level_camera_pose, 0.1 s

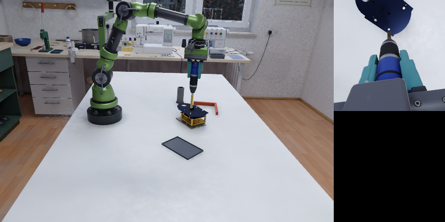R 134 313 1105, 0 100 1, 98 0 -21, 34. Camera 571, 2 41 91, 100 -4 0
R533578526500600501598500479034

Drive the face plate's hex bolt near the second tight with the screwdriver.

R533580526500600501598500479000
